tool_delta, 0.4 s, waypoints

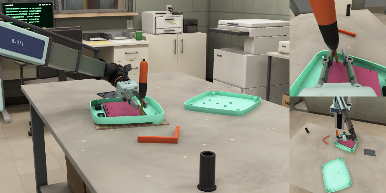R -22 396 1525, 47 37 -80, -87 4 -49, 25. Base. Camera 473, 0 23 97, 100 1 0

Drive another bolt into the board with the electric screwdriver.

R501500500492500502499 B500500500
